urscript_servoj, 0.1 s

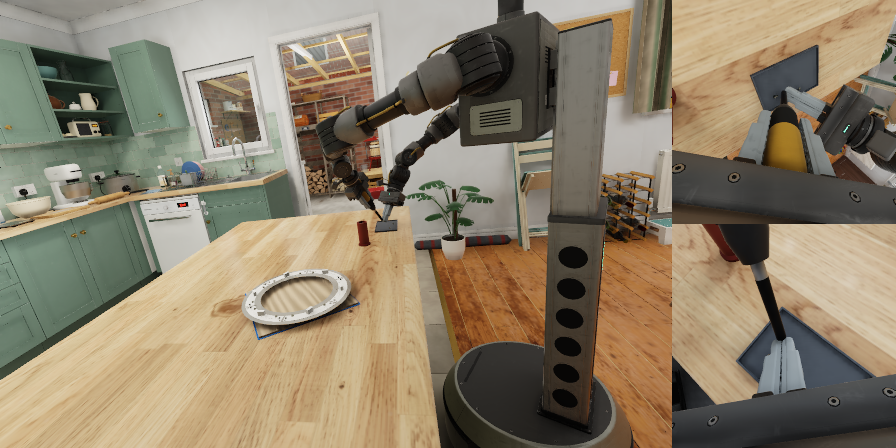R joints 69 26 -107 79 -28 5 -121, 560 -78 44, 11 59 -80, 98 -18 0, 0. L joints 74 14 -89 67 -57 13 -38, 574 3 139, -9 -56 -82, 3 -83 56, 30. Torso joints 806. Base. Camera -186 1061 440, 65 -71 -28, -76 -63 -15
servoj([1.1972, 0.4555, -1.8689, 1.3711, -0.4850, 0.0891, -2.1048]) # right
rq_move(255) # right
servoj([1.2833, 0.2417, -1.5599, 1.1693, -0.9995, 0.2215, -0.6659]) # left
rq_move(185) # left
set_torso([0.806])
set_base([0.000, 0.000, 0.0000])

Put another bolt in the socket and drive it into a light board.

servoj([1.1973, 0.4568, -1.8652, 1.3752, -0.4793, 0.0936, -2.1069]) # right
servoj([1.2840, 0.2399, -1.5602, 1.1671, -0.9997, 0.2262, -0.6679]) # left
rq_move(252) # left
